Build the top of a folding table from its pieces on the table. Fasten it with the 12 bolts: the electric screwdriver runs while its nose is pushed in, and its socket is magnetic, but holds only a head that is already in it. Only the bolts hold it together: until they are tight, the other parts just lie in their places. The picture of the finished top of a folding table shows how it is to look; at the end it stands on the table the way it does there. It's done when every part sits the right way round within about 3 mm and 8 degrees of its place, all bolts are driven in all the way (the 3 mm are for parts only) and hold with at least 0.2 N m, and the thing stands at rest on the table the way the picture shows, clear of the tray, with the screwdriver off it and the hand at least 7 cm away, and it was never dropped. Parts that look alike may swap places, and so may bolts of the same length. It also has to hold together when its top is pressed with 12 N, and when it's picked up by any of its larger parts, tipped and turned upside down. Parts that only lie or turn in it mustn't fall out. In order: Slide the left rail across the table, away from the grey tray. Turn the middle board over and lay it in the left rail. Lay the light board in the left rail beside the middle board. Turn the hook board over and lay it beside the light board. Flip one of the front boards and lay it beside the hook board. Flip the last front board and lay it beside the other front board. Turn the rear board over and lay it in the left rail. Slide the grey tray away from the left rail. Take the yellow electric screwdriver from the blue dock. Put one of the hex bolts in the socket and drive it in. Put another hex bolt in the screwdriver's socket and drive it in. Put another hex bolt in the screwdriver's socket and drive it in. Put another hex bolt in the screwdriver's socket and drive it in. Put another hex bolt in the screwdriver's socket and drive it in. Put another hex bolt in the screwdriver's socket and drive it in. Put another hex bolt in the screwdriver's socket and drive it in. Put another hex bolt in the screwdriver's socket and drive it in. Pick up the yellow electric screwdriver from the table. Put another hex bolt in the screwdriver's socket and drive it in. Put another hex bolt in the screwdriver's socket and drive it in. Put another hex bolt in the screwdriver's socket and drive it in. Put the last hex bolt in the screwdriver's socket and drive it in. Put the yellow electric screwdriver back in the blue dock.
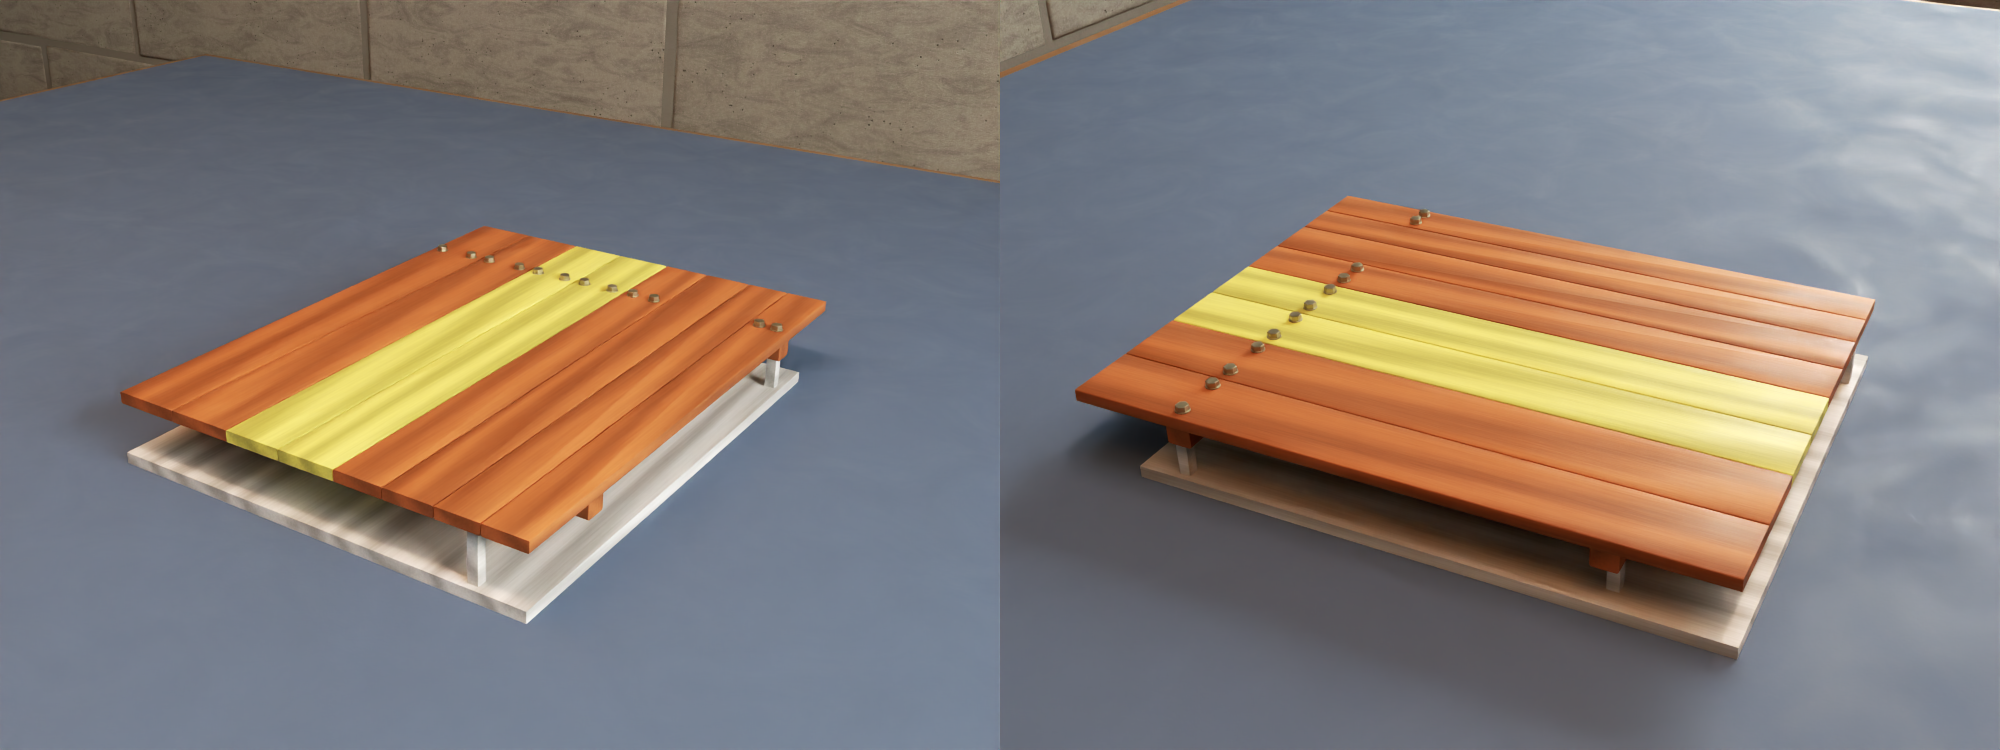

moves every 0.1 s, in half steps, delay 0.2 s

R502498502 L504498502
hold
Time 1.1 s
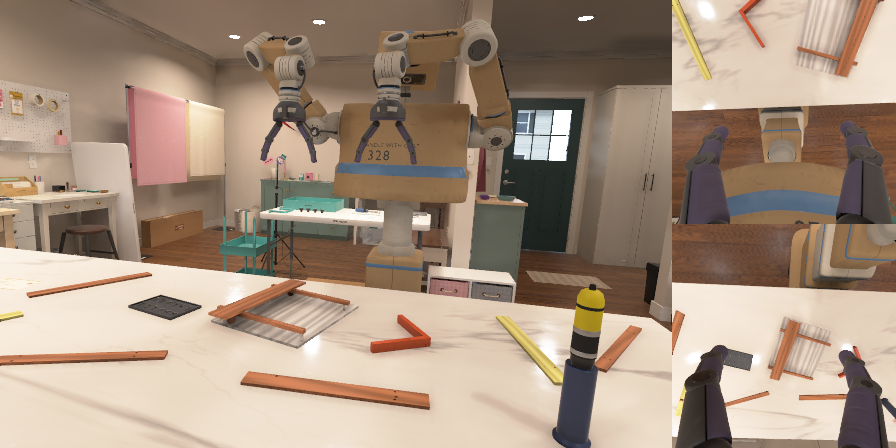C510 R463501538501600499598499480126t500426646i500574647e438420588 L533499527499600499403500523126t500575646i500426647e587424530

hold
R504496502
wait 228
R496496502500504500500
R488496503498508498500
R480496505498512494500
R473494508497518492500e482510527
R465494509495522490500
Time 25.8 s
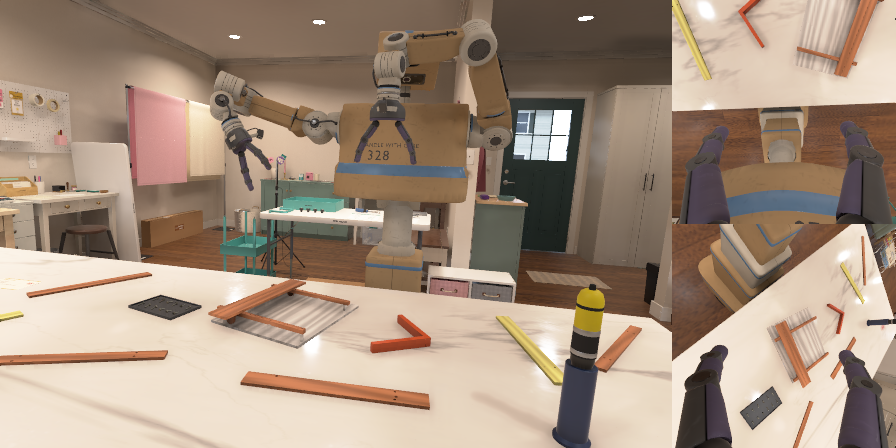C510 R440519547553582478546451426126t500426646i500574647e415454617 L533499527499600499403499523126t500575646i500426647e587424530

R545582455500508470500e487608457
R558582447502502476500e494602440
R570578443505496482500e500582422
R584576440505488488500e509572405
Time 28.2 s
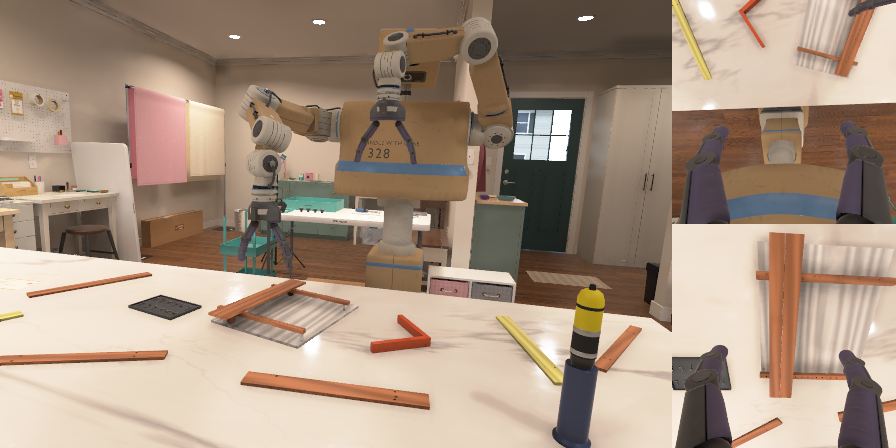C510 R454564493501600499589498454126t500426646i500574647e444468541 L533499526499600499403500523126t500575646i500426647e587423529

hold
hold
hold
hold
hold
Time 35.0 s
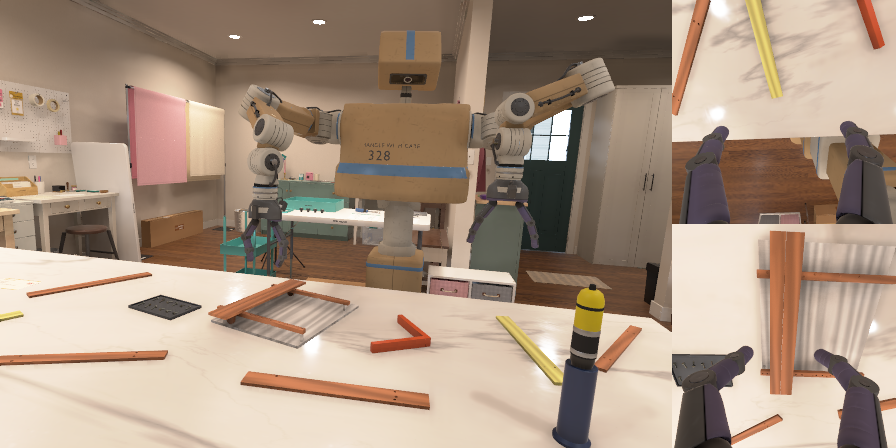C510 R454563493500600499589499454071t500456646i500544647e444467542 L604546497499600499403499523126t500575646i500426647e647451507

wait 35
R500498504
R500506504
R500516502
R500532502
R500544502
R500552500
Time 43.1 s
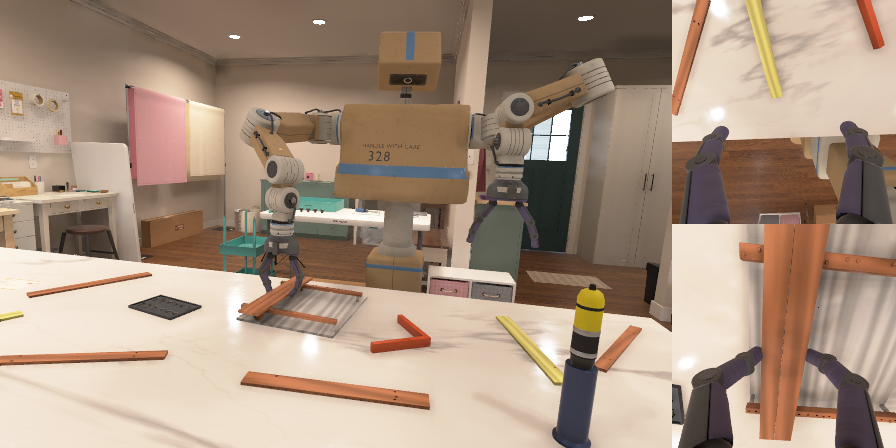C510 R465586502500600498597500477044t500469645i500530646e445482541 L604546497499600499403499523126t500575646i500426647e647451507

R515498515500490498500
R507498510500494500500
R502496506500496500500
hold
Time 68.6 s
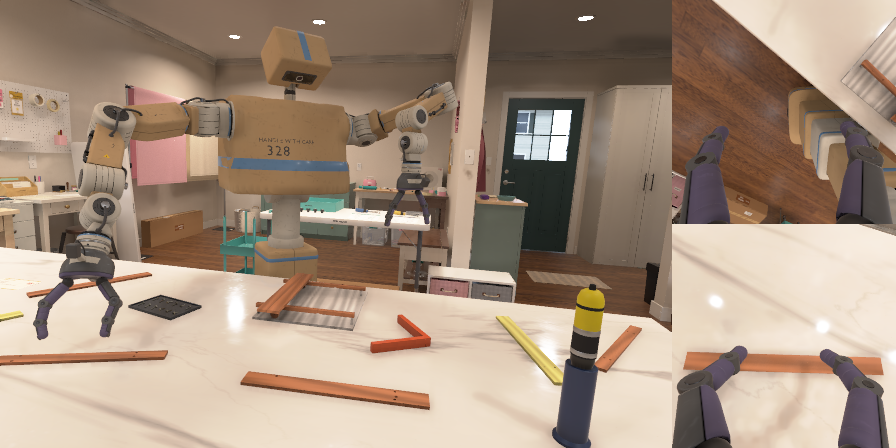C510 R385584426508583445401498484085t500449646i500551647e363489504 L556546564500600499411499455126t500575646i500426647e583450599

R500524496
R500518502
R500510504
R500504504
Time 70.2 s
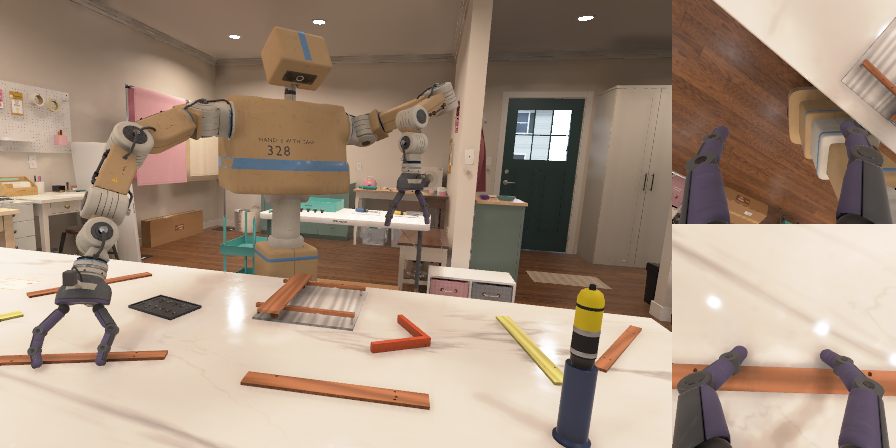C510 R385594422507582443401497483085t500449646i500551646e372499503 L556546564500600499411499455126t500575646i500426647e583450599

R500500528
R499500536i500499500
R499500546t500499500
R500500554
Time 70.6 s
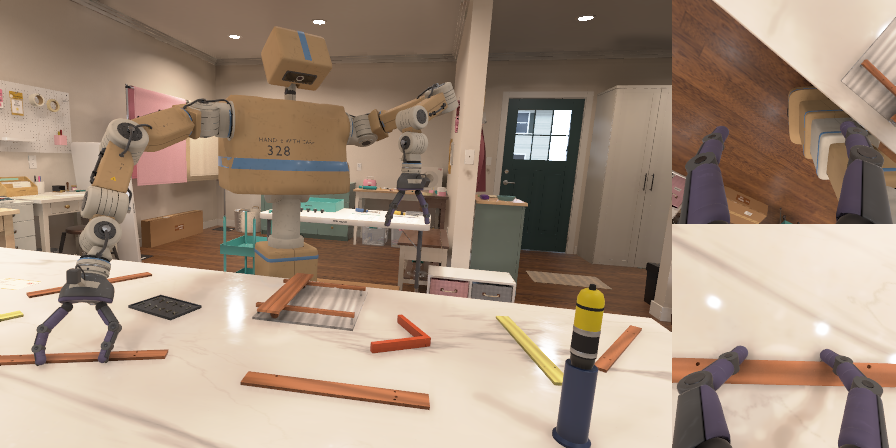C510 R385594425507582443401497483085t500449646i500551647e369497503 L556546564500600499411499455126t500575646i500426647e583450599

R501500562
R501500568
R501500570
R501500566
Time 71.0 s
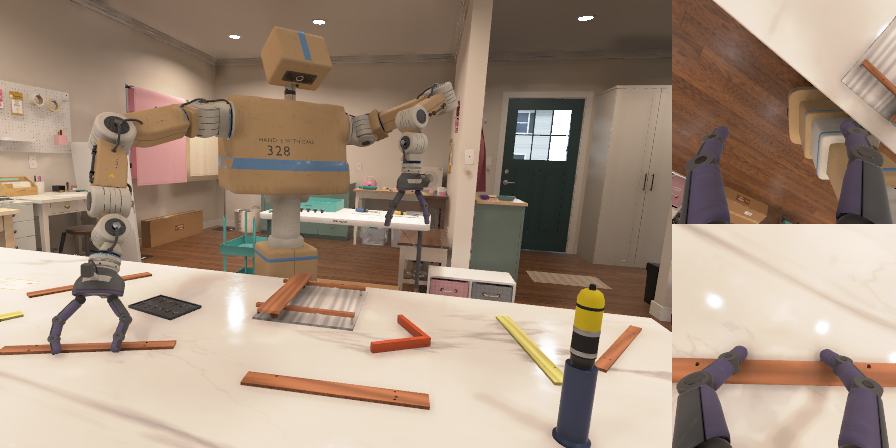C510 R385594436507582443401497483085t500449646i500551647e361493506 L556546564500600499411499455126t500575646i500426647e583450599

R501500562
R500500554i500499500
R501500542
R500500532
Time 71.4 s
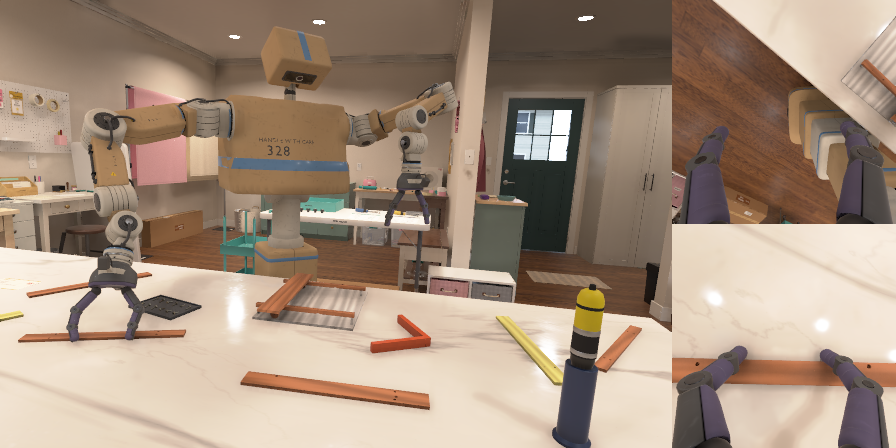C510 R385594449507582443401497483085t500449646i500551647e353491511 L556546564500600499411499455126t500575646i500426647e583450599

R500500522
hold
R501500508
hold
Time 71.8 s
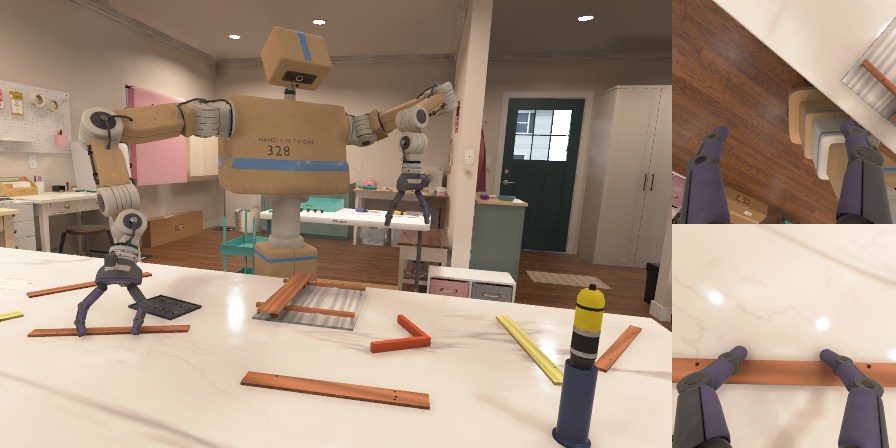C510 R385594454507582443401497483085t500449646i500550647e350490513 L556546564500600499411499455126t500575646i500426647e583450599

Rt500501500
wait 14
Rt500500501i500498500
hold
hold
hold
hold
hold
Rt500500499
hold
hold
Ri500499501
hold
hold
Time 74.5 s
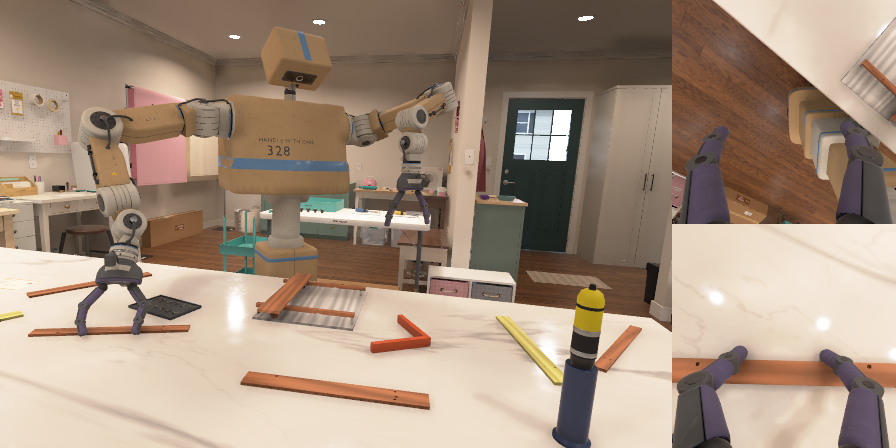C510 R385594454508582443401497483085t500449646i500550646e350490513 L556546564500600499411499455126t500575646i500426647e583450599

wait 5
R500496504
R500490504
R500478502
R500462500502504498500i500501499
R502454500504508494500t500509497i500492496
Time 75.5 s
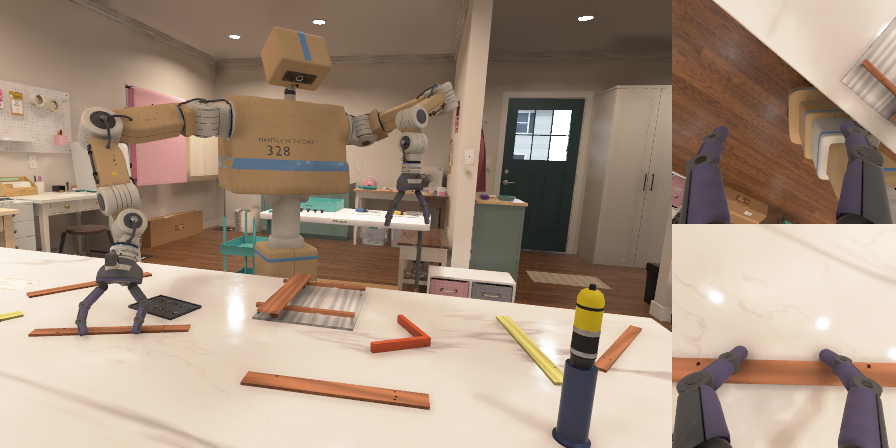C510 R385594454507582444402497483084t500449646i500550647e350490513 L556546564500600499411499455126t500575646i500426647e583450599

R506454502505518486500t500512493i500489493
R510460501508530477500t500511493i500487489
R512474503512542471500t500509491i500487487
R517482507515552465500t500511490i500489490
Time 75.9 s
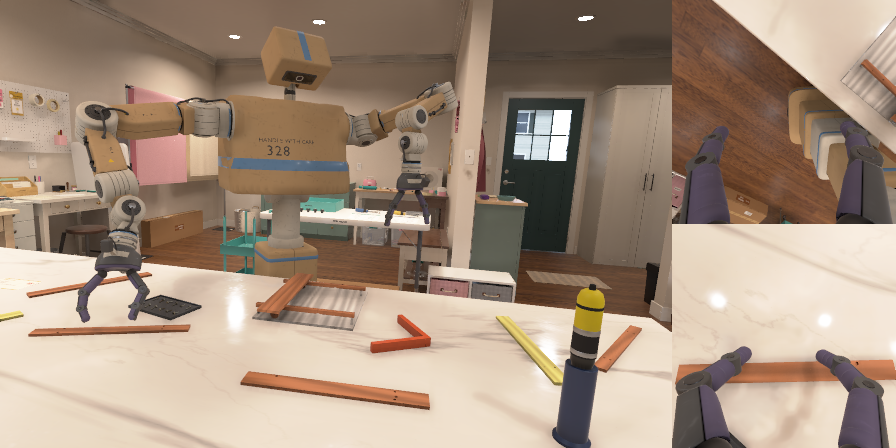C510 R386585454508583445401503490069t500457643i500543644e346486515 L556546564500600499411499455126t500575646i500426647e583450599

R519488509517556463500i500492494
R519488507517560461500i500498498
R519488507517562461500t500502499i500498500e511494487
R517488507519564464500t500501501i500499500
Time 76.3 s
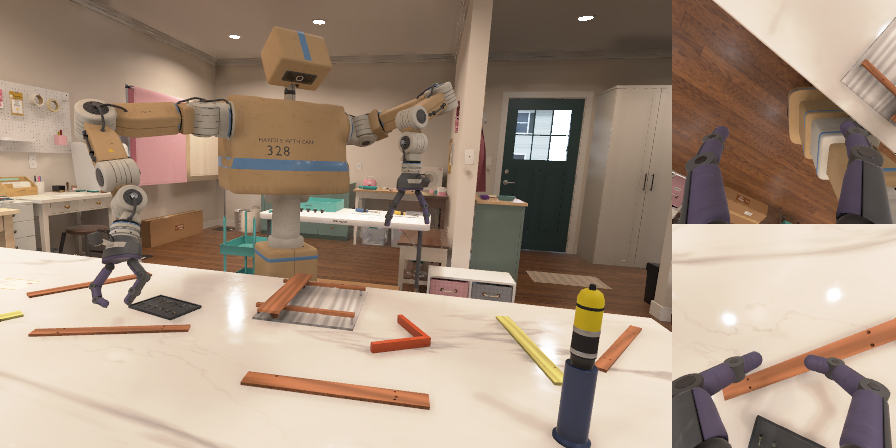C510 R390581454510586451407526527041t500470631i500528631e346484515 L556546564500600499411499455126t500575646i500426647e583450599

R519488507520564466500t500498504i500491497
R519488507520564468500t500502499i500499500
R517490507520564468500t500502498
R519490507520566470500
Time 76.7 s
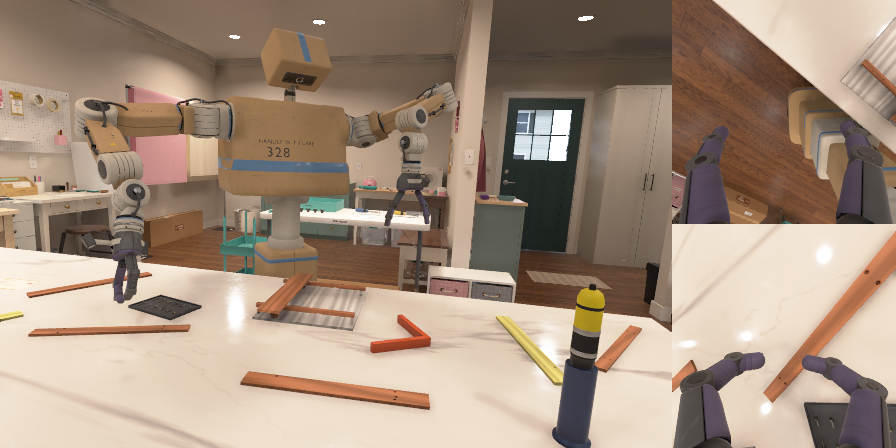C510 R394578454513589457440541568037t500471632i500525630e347483514 L556546564500600499411499455126t500575646i500426647e583450599

R519488507520568472500
R519488507520568474500
R519490507520568474500
R519490507518568477500
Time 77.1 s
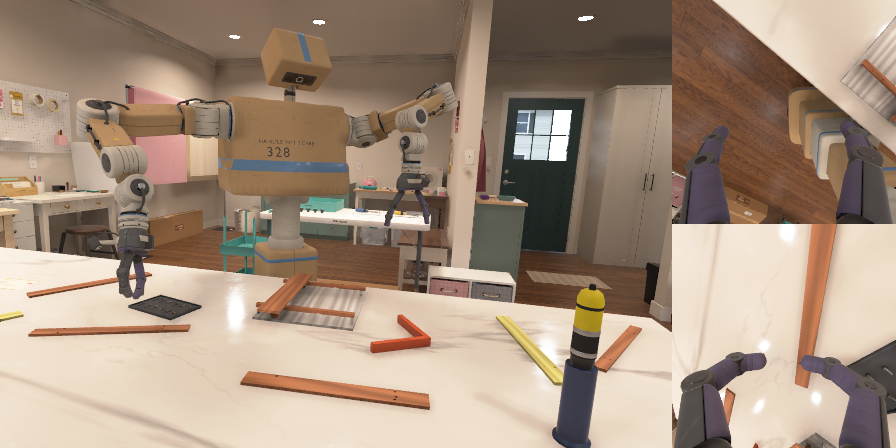C510 R397576454514592464489537592035t500474630i500525630e350484512 L556546564500600499411499455126t500575646i500426647e583450599

R517488507519570481500
R517490507519570481500
R517490507519570483500
R517490507519570483500
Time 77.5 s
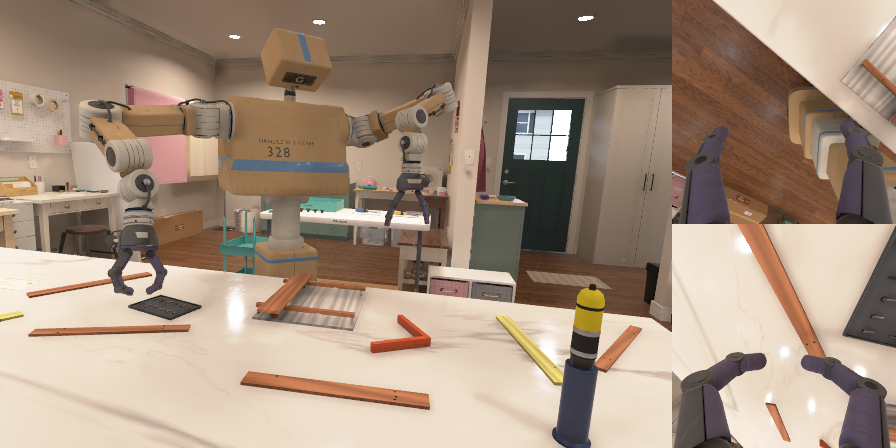C510 R400575454514595470542522588036t500474630i500526630e353484509 L556546564500600499411499455126t500575646i500426647e583450599

R519490507517572485500e529498482
R519490507517572487500
R519488507517572489500
R517490507517574489500
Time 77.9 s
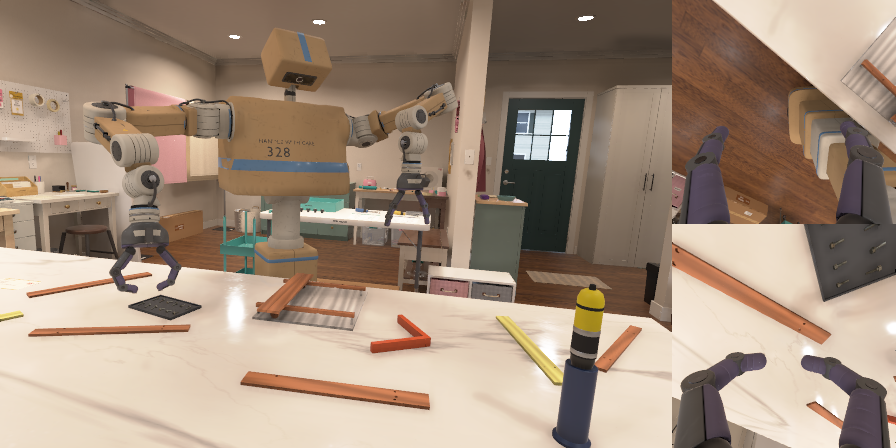C510 R402574455512597477582503556036t500474630i500526630e357485506 L556546564500600499411499455126t500575646i500426647e583450599

R519490507515574491500
R517490507514574493500
R517490507514574493500
R517490507514574495500
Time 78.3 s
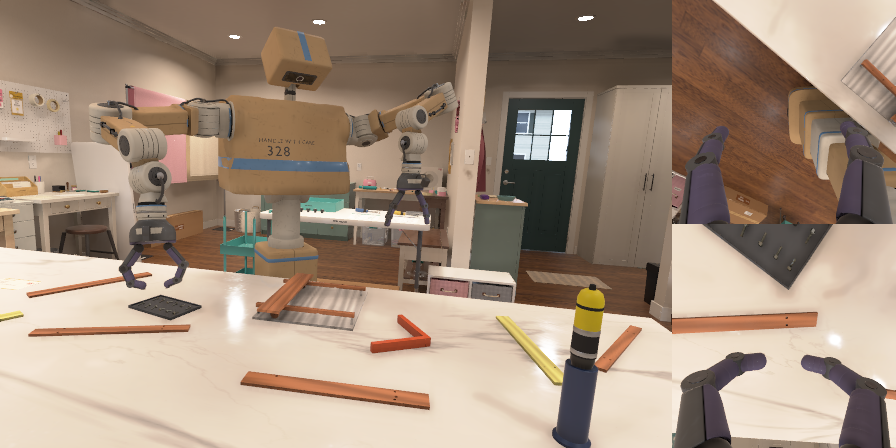C510 R404572456509598483599492506036t500474630i500526630e363486503 L556546564500600499411499455126t500575646i500426647e583450599

R517490507514574497500
R519490507512574497500e537490483
R519490509510572499500e537478483
R517488507510572499500e537476483
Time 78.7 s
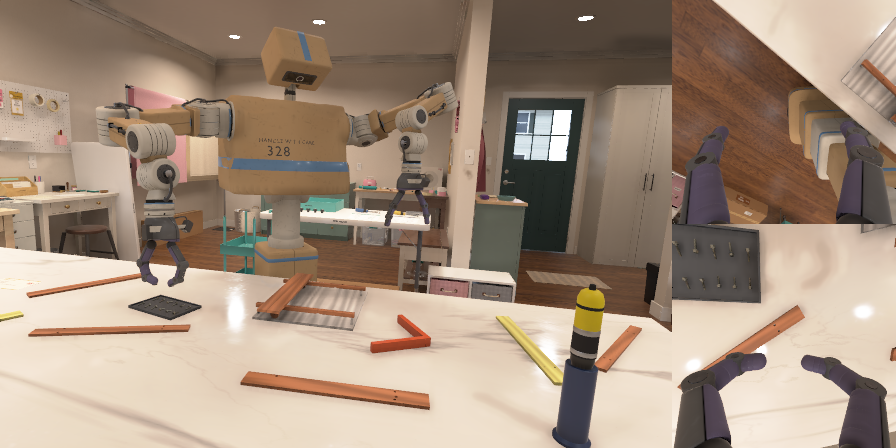C510 R407571458505599489587490452036t500474630i500526630e369487501 L556546564500600499411499455126t500575646i500426647e583450599

R517488507510574501500e539476485
R515490507508568501500e539478487
R512492505506554502500e533480489
R508494505504542502500
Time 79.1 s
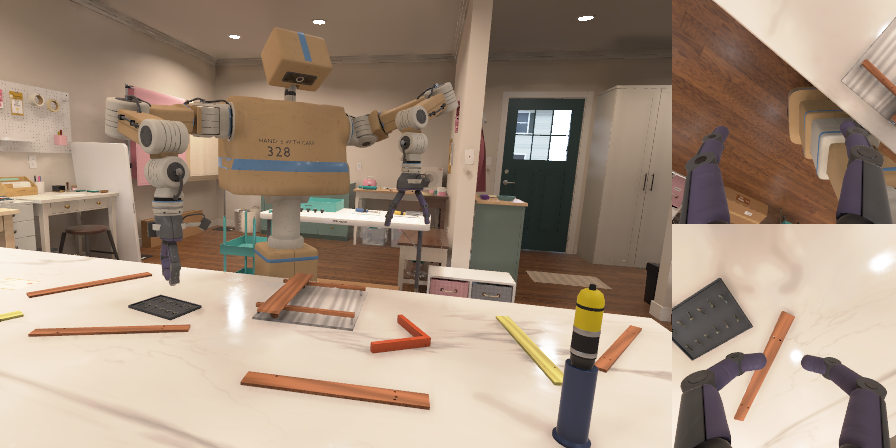C510 R410570461502600494555494417036t500474630i500526630e375482498 L556546564500600499411499455126t500575646i500426647e583450599

R502496506502526502500
R504492502502512500500
Re512494497
R500498504500500500500 Le500498494
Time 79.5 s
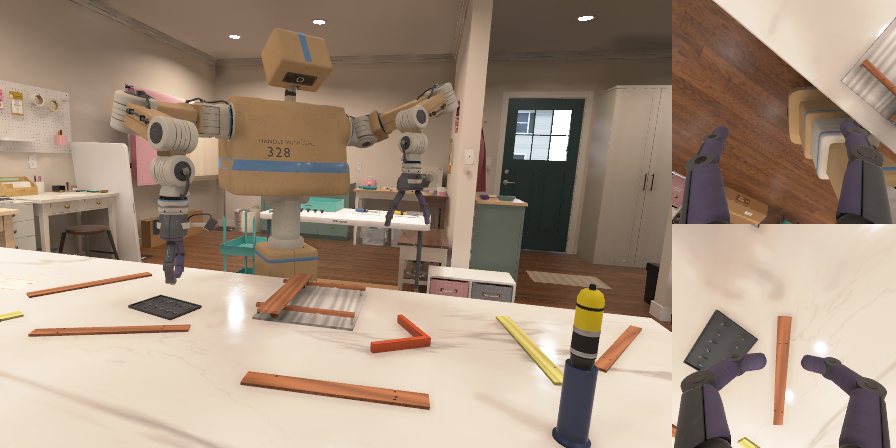C510 R412569462499600498519499402036t500474630i500526630e379480497 L556546564500600499411499455126t500575646i500426647e583450599

R498496504e506500500
hold
hold
hold
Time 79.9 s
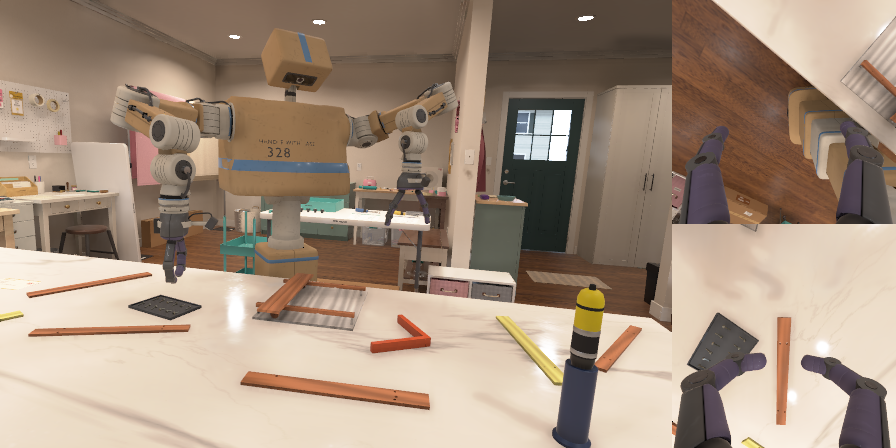C510 R413568462499600499518499402036t500474630i500526630e380478496 L556545564500600499411499455126t500575646i500426647e582449599

hold
hold
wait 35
R496500502
R488506501
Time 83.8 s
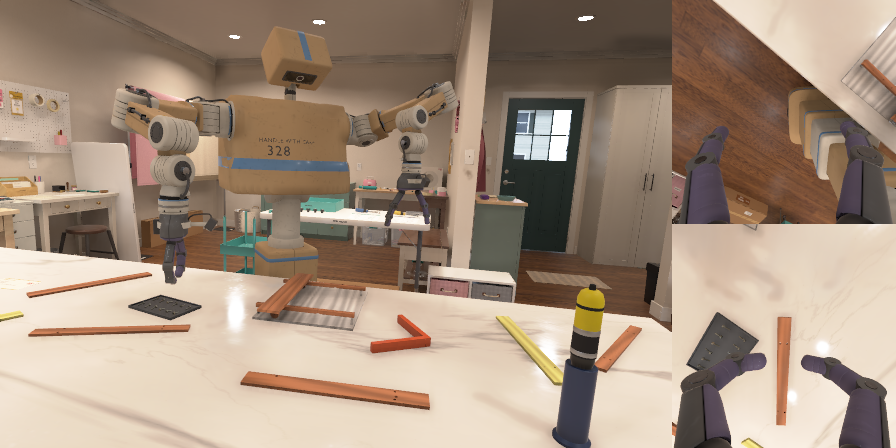C510 R413569462499600499518499402036t500474630i500526630e380479496 L556546564500600499411499455126t500575646i500426647e583449599

R474516500
R454528495
R435542493
R421552490
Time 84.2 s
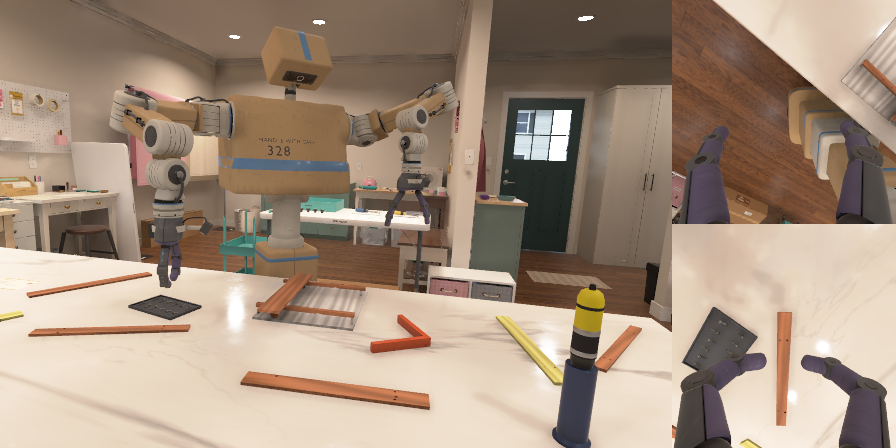C510 R409572462499600499518499402036t500474630i500526630e379480497 L556546564500600499411499455126t500575646i500426647e583449599

R417556490
R415558490498498500500
R427554491
R443546494
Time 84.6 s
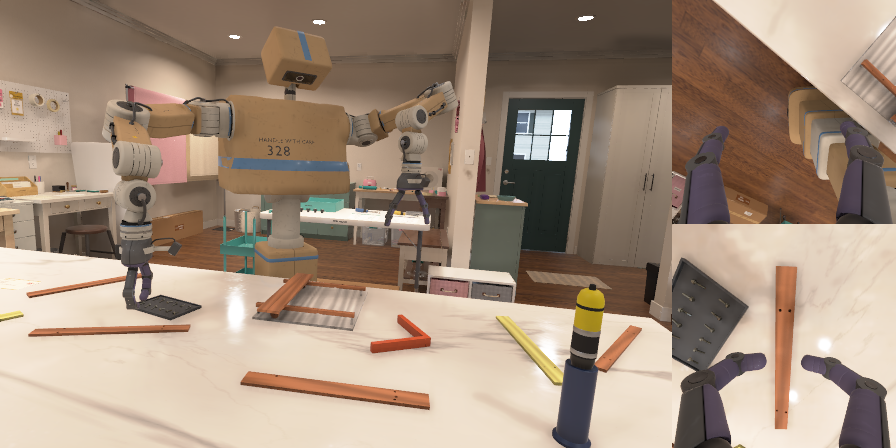C510 R392584459499600500518500402036t500474630i500526630e373485499 L556546564500600499411499455126t500575646i500426647e583449599

R466536497
R484528499
R496520502
R500512504
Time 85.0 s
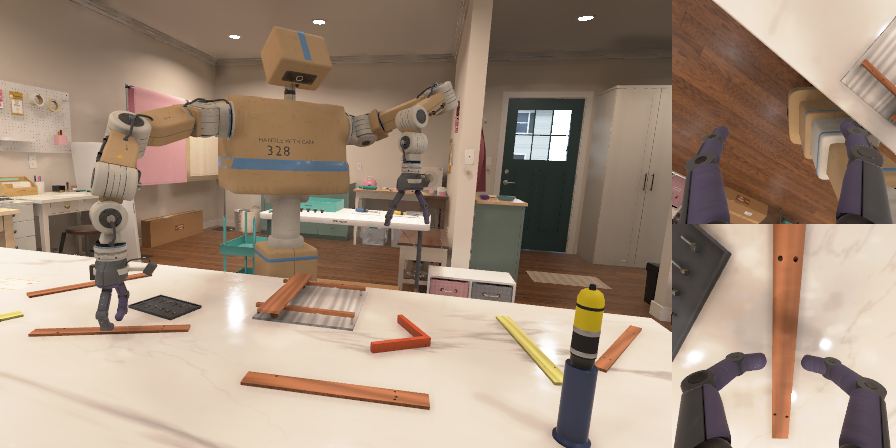C510 R381594457499600499519499402036t500474630i500526630e373492500 L556546564500600499411499455126t500575646i500426647e583449599

R500506504
hold
hold
hold
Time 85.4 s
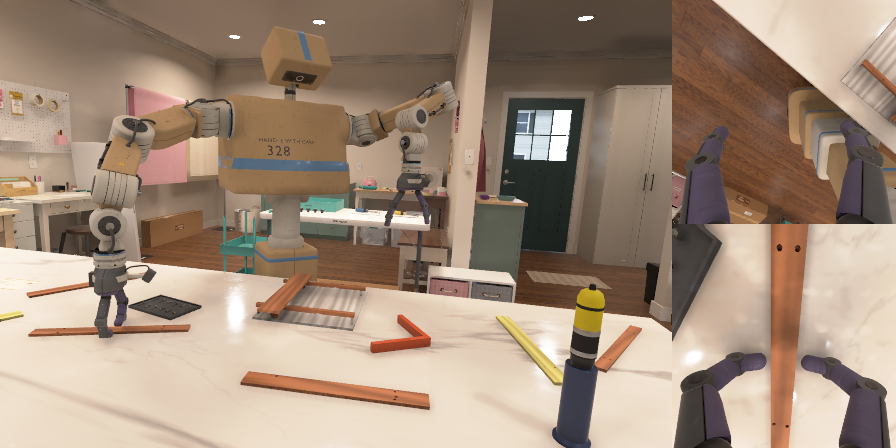C510 R381597457499600499519499402036t500474630i500526630e375495501 L556546564500600499411499455126t500575646i500426647e583449599

hold
hold
Rt500500501i500501501
hold
hold
hold
hold
hold
Rt500499501
hold
Ri500501501
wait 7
Rt500504500i500496501
Ri500495500
Rt500505500
Ri500495500
Rt500502500i500495500
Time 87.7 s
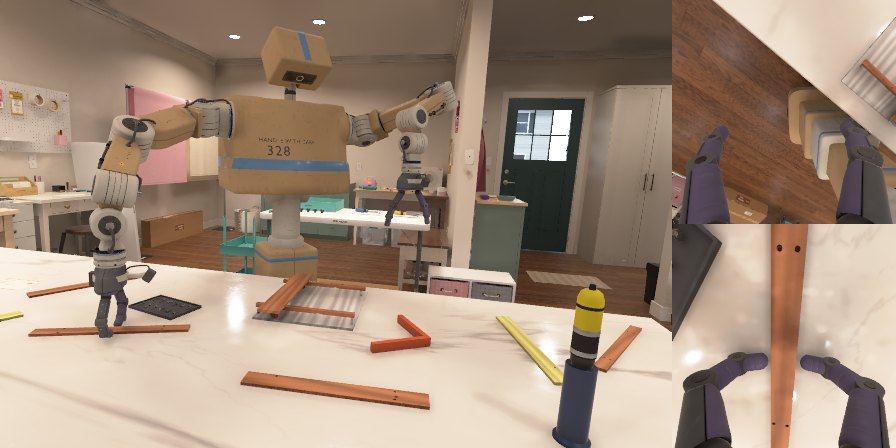C510 R381597457499600499519499402031t500476630i500524631e375495501 L556546564500600499411499455126t500575646i500426647e583449599

Rt500502500i500495500
Rt500503500i500501500
Rt500502498i500493497
Rt500507496i500486493
Rt500511493i500478487
R500498504i500480489
